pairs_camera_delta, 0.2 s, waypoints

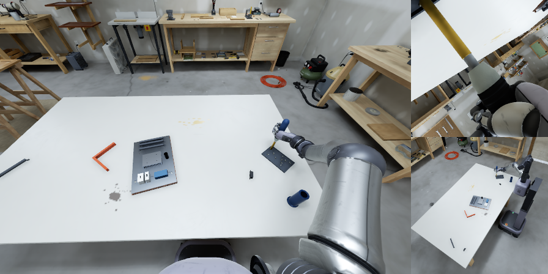R 395 -51 745, 24 -69 69, -96 -6 27, 0, tips 14 55 98, 18 60 104, 4 31 101, -10 45 101. Base. Head 0 50. Camera 1437, 0 -65 -76

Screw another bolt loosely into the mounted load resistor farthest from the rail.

position x=+2 y=-7 z=+6 rotation rx=+0.0 ry=-0.1 rz=+0.1 thumb thumb_x=+3 thumb_y=+14 thumb_z=-9 index index_x=-1 index_y=-7 index_z=-1 middle middle_x=+1 middle_y=-4 middle_z=-3 ring ring_x=+0 ring_y=-1 ring_z=+0 | base forward=+0 left=+0 turn_left=+0.0
